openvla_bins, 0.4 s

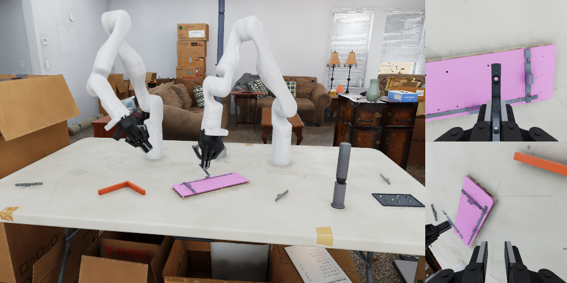R -274 20 1274, 60 79 14, -69 42 59, 20. L -28 86 1250, -14 94 30, -92 -1 -39, 7. Camera 542, 0 -96 -28

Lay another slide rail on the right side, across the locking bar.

56 137 130 151 152 159 60 126 160 139 127 114 101 0
